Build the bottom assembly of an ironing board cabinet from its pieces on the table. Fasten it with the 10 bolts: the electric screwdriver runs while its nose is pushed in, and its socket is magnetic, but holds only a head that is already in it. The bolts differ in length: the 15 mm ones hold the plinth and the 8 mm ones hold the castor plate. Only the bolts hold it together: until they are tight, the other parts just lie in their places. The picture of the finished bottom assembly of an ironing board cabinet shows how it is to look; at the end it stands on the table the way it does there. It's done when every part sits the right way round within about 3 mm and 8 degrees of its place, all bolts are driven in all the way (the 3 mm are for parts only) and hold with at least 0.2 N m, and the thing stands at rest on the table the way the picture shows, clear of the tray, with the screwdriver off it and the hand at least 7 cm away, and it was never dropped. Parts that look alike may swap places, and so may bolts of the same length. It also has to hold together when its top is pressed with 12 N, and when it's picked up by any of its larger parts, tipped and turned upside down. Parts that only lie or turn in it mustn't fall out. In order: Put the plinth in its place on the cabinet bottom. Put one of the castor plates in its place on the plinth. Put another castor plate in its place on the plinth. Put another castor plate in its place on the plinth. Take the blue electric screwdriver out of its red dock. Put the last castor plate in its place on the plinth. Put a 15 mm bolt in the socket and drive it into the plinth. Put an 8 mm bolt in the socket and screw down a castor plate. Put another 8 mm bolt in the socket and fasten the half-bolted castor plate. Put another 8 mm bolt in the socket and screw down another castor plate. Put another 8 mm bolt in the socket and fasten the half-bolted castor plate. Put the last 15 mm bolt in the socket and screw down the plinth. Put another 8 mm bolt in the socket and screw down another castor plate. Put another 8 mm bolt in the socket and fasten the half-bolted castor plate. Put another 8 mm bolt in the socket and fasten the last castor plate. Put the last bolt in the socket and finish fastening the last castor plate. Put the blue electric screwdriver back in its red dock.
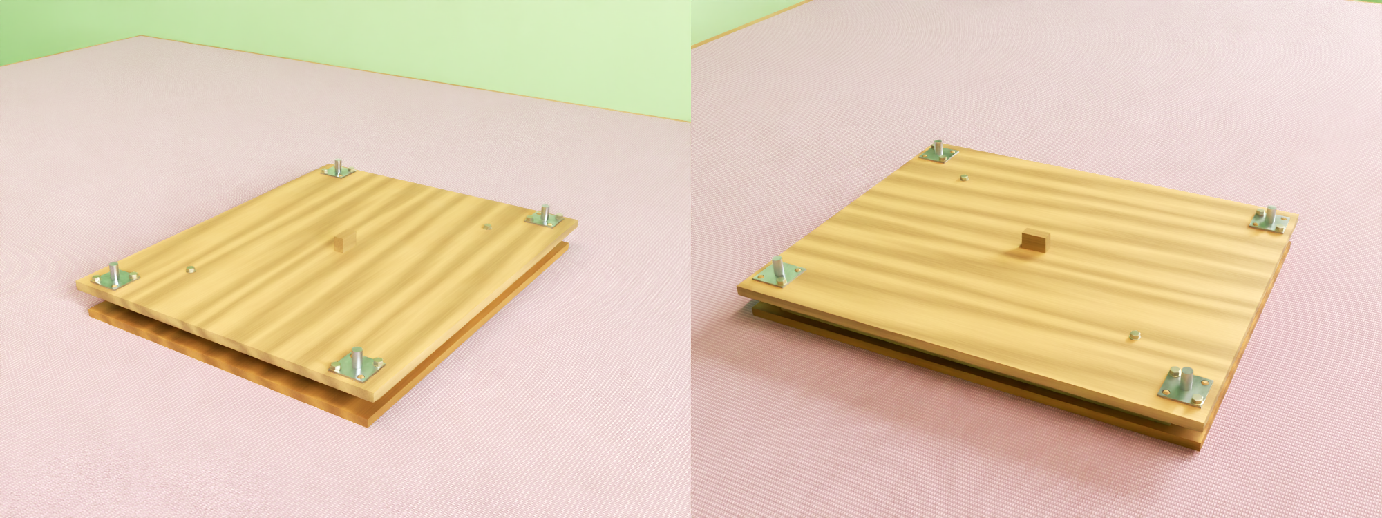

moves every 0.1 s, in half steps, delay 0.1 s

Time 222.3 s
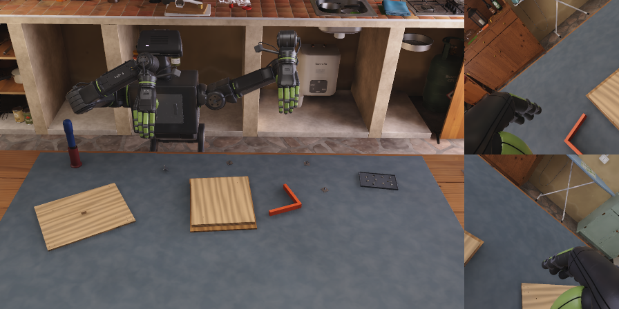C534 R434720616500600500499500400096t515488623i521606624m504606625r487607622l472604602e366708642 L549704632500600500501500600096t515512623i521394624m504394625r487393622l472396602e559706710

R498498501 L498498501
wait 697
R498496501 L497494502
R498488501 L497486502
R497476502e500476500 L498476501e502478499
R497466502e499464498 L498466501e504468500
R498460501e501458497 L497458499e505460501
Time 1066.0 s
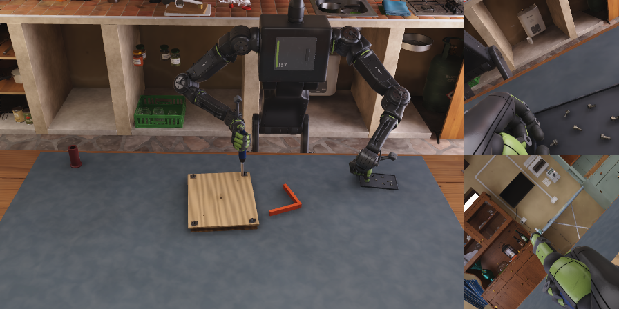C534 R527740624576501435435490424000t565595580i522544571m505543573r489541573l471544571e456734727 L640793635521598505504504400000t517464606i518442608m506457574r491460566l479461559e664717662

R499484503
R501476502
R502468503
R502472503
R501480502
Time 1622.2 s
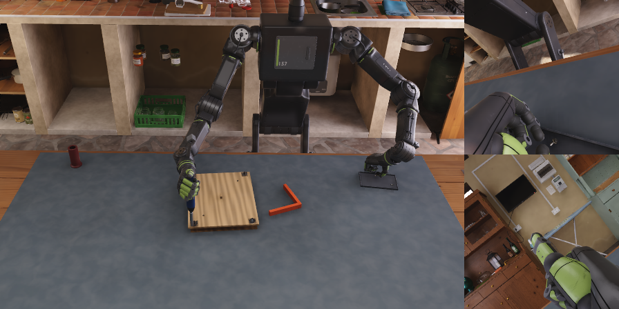C534 R483741551575511434438477425000t565595580i523540565m505541570r489539572l471544570e483733672 L653793642502600506557504418000t518463606i518442608m507457574r490459566l479461560e680721683

hold
R499504505
R499500505
R498496504
R499492503
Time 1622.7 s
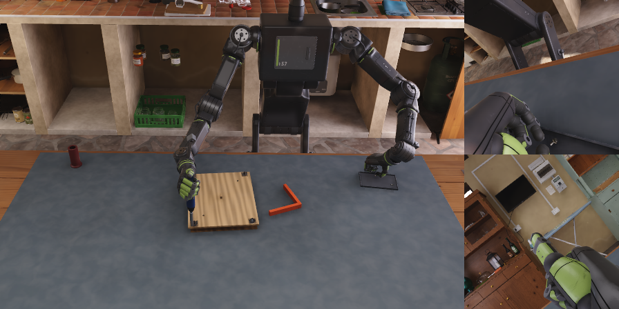C534 R483741551574511434438477425000t565595580i523540565m505541570r489539572l471544570e483733672 L653793642502600506557504418000t518463606i518442608m507457574r490459566l479461560e680721683

R499486503
R499476503
R500464504
R501468506
R500478504
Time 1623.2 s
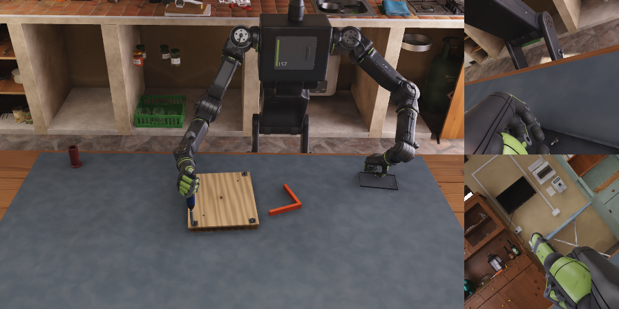C534 R483736551575510434437477426000t565595580i523540565m505541570r489539572l471544570e481733674 L653793642502600506557504418000t518463606i518442608m507457574r490459566l479461560e680721684

R501486502e490492499
R500492500
hold
hold
hold
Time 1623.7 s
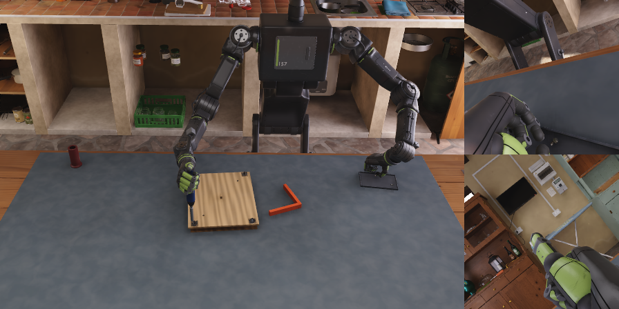C534 R483734551575510434437477426000t565595580i523540565m505541570r489539572l471544570e480733674 L653793642502600506557504418000t518463606i518442608m507457574r490459566l479461560e680721684

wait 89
L503500505
L506502510
L509506511500502500500
L509508511
L505510509
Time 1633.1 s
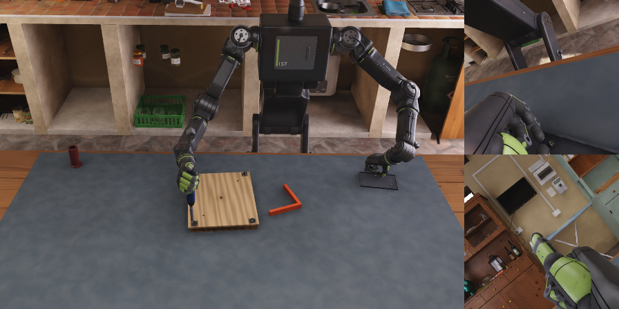C534 R483734551575510434437477426000t565595580i523540565m505541570r489539572l471544570e480733674 L654795644502600506557504418000t518463606i518442608m507457574r490459566l479461560e681721685

L502508508499494498500
L500506507500482500500e506496506
L497502507500470500500
L496498505500462500500
L494498506500456500500
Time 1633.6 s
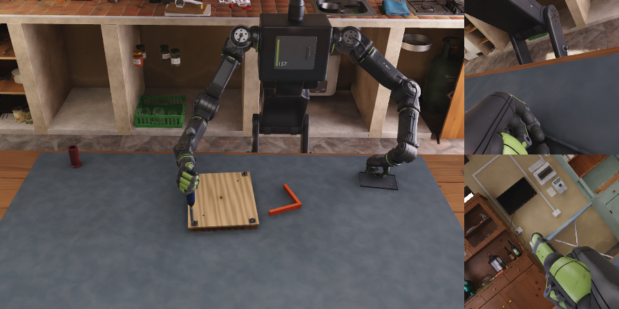C534 R483734551575510434437477426000t565595580i523540565m505541570r489539572l471544570e480733674 L654797645502600507566504425000t518463606i518443608m507457574r490459566l479461560e683721687

L496498505500456500500
L498498504498460501500
L499498503498470501500
L498498504500482500500
hold
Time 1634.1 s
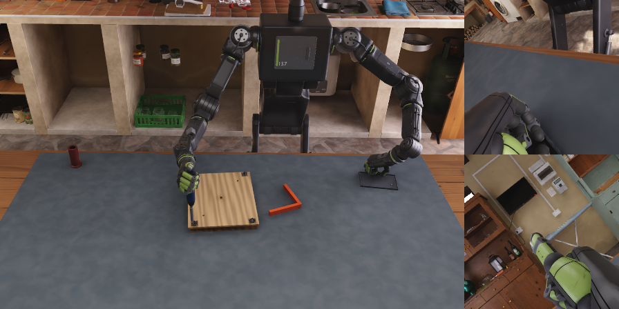C534 R483734551575510434437477426000t565595580i523540565m505541570r489539572l471544570e480733674 L653797646499600507589504454000t518463606i518443608m507457574r490459566l479461560e687720694

L498498501
hold
L498494501500500500500
L500492500502500499500
L501490497505500497500
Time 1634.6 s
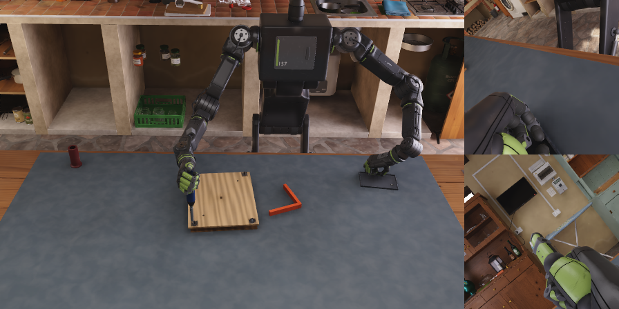C534 R483734551575510434437477426000t565595580i523540565m505541570r489539572l471544570e480733674 L653796645499600507590504457000t518463606i518443608m507457574r490459566l479461560e687720694

L497490495510500496500
L496488493511500495500
L498490492513500494500
L498492492512500493500
L499494494510500494500
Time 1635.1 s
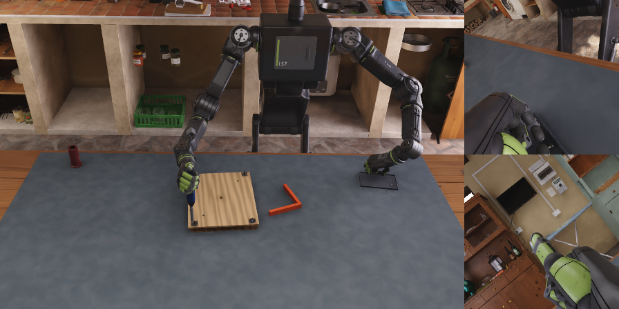C534 R483734551575510434437477426000t565595580i523540565m505541570r489539572l471544570e480733674 L652794644503599517590504458000t518463606i518443608m507457574r490459566l479461560e684721689

L498496497
L500496500502500499500
hold
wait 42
L499500503
L500502504
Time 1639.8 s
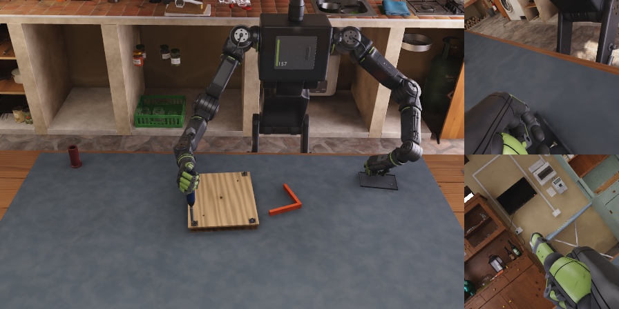C534 R483734551575510434437477426000t565595580i523540565m505541570r489539572l471544570e480733674 L652793643505598520591504458000t518463606i518443608m507457574r490459566l479461560e683721687

L500504507500498500500
L501506509500496500500
L501508509
L501508506500498500500
L500508504
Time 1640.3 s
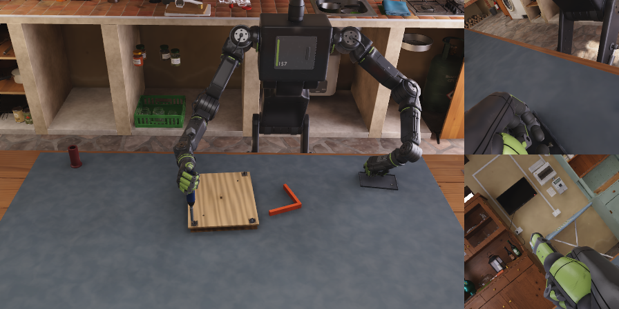C534 R483734551575510434437477426000t565595580i523540565m505541570r489539572l471544570e480733674 L653796644505598521591504459000t518463606i518443608m507457574r490459566l479461560e683722688

L499508503
L499508503
hold
L499502503
hold
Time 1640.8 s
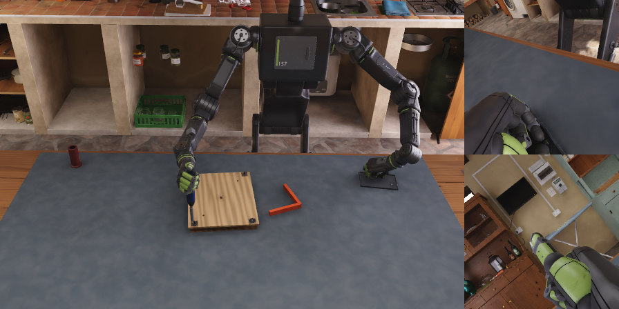C534 R483734551575510434437477426000t565595580i523540565m505541570r489539572l471544570e480733674 L653798644505598521592504460000t518463606i518443608m507457574r490459566l479461560e682722688

hold
Lt499501501
hold
Lt499501502
hold
hold
hold
hold
Lt499502502
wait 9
Lt499502502
hold
hold
hold
Lt498503502
hold
hold
hold
hold
Lt500497500i501505500
Lt500496500
Li501505500
Lt500497501i500503500
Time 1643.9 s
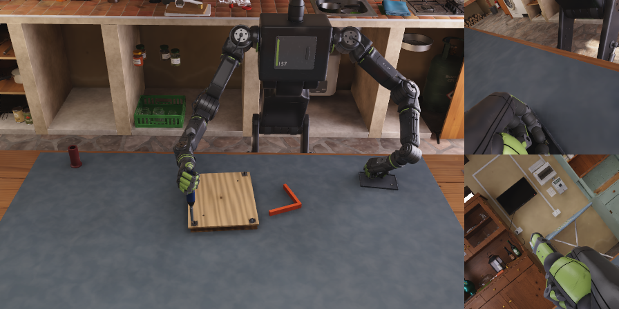C534 R483734551575510434437477426000t565595580i523540565m505541570r489539572l471544570e480733674 L653798644505598521592504460000t518460606i519447608m507457574r490459566l479461560e682722688

Lt500502500i500501499
Lm500500499r500500499l500500499
Lm500500498
Lt500500501i500501500r500500498l500500498
hold
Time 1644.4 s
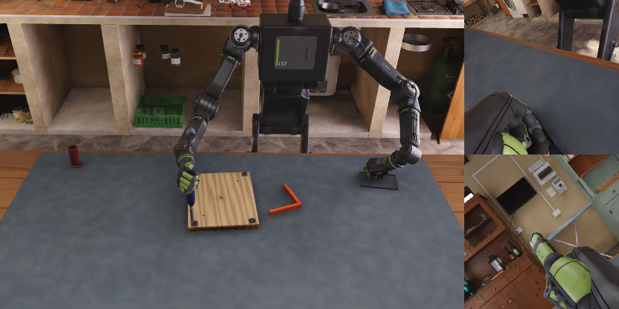C534 R483734551575510434437477426000t565595580i523540565m505541570r489539572l471544570e480733674 L653798644505598521592504460000t518461605i519448607m507457573r490459565l479461559e682723688

hold
hold
hold
hold
hold
Lm500500499
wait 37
L499498503
L499496503t500502500i500498500
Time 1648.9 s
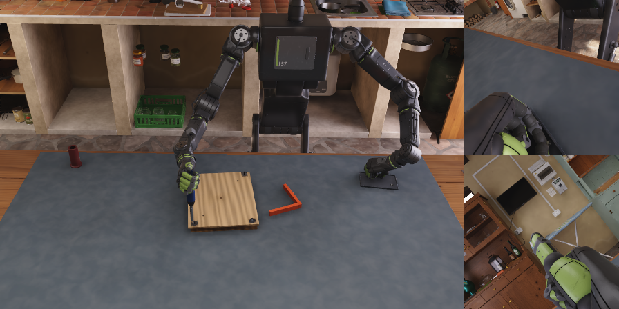C534 R483734551575510434437477426000t565595580i523540565m505541570r489539572l471544570e480733674 L653798644505598521592504460000t518461606i519448608m507457572r490460564l478461558e682722688

Lt500503500i500497500
L501496502t500501500i499495500m500500501r500500501l500500501
L501496502500504500500m500500502
L501496502500510500500r500500502
L500498504500514500500t500501500l501500501
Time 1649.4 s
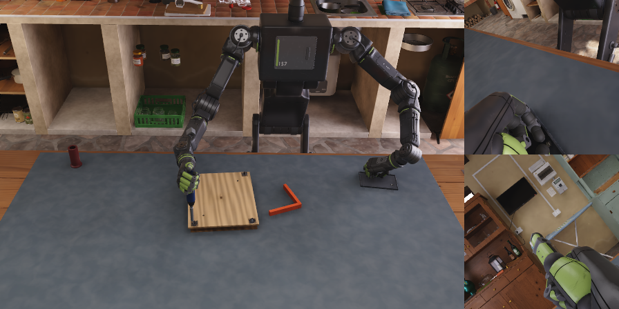C534 R483734551575510434437477426000t565595580i523540565m505541570r489539572l471544570e480733674 L653797645505598521591504458000t518463606i518443608m507457573r490460565l478461559e682722687

L500498504500516500500
L499500503500514500500
L499502503500508500500m499500501
hold
L499502503
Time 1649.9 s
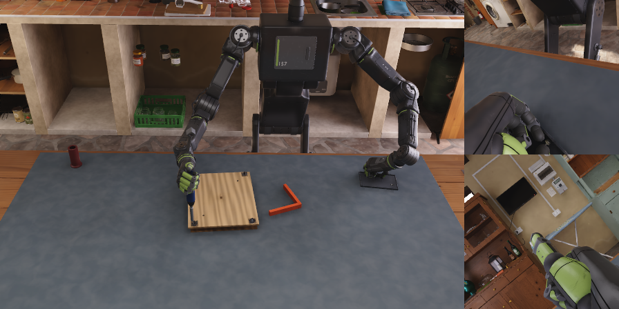C534 R483734551575510434437477426000t565595580i523540565m505541570r489539572l471544570e480733674 L653798645507598520586504448000t518464606i518443608m506457574r490460566l479461559e681723686

Lt499500501
hold
hold
Lt499500501
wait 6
Lt498501501
hold
hold
Lt499501502
hold
hold
hold
Lt499502501
hold
hold
Lt499502502
hold
hold
hold
Lt499503502
hold
hold
Lt500497501i501505500
Lt500496500
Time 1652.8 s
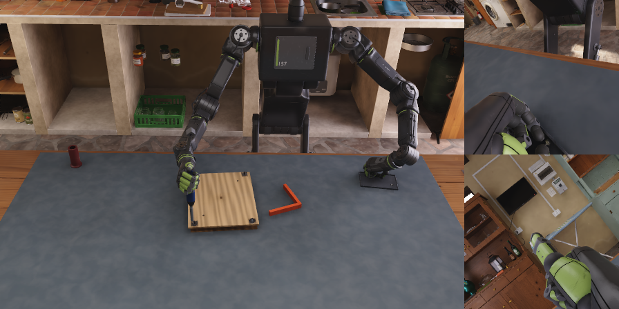C534 R483734551575510434437477426000t565595580i523540565m505541570r489539572l471544570e480733674 L653797645508598520586504448000t517463606i518443608m506457574r490460566l479461559e680723686

Li500505500
Lt500497500i500503500
Lt500501500i500501499
Lm500500499r500500499
Ll500500499
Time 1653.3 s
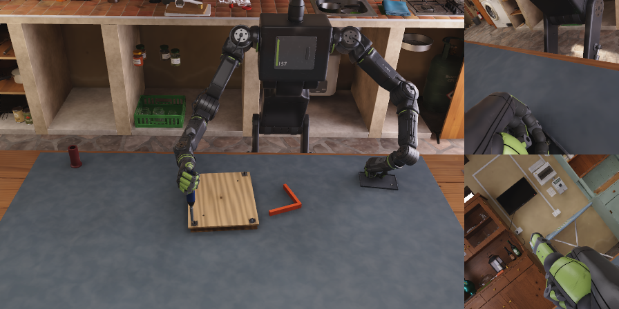C534 R483734551575510434437477426000t565595580i523540565m505541570r489539572l471544570e480733674 L653798645508598520586504448000t518460606i519447608m506457574r490460566l479461559e680723686

Li500501500m500500498r500500498
Ll500500499
hold
hold
hold
hold
